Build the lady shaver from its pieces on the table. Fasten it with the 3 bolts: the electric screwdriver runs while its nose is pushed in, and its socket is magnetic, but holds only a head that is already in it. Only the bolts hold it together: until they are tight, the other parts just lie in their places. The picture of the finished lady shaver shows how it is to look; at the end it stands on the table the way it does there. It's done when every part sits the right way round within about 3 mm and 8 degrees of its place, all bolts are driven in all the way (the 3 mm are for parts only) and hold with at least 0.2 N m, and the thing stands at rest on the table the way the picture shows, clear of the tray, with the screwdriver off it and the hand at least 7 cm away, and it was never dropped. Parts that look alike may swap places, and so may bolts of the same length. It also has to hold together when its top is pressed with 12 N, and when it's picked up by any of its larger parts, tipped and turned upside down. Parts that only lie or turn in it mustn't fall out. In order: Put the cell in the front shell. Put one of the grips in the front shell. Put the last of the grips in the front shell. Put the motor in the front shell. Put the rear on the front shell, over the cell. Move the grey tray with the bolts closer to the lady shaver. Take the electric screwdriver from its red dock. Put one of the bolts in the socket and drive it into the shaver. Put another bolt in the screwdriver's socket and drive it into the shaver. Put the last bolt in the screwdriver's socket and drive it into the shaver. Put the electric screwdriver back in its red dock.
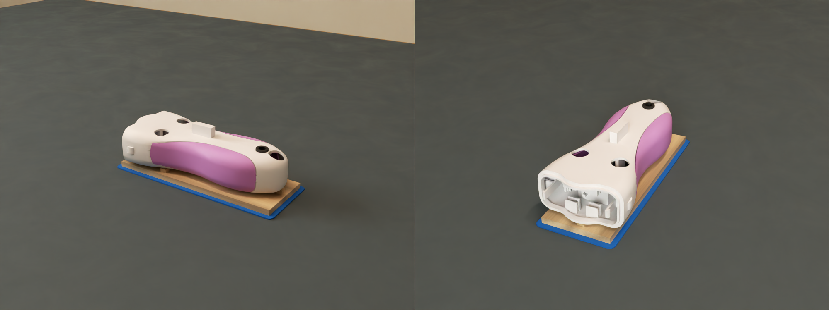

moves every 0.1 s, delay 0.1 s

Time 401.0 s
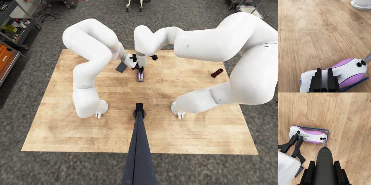C568 R503644358500600501514501401032e578553286 L502679381577556470464500407010e455570323

hold
hold
hold
hold
hold
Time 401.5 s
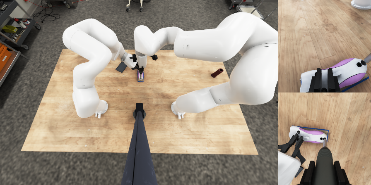C568 R503644358500600501514501401032e578553286 L502679381577556470464500407010e455570323

hold
hold
hold
hold
hold
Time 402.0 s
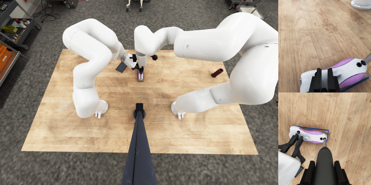C568 R503644358500600501514501401032e578553286 L502679381577556470464500407010e455570323

hold
hold
hold
hold
hold
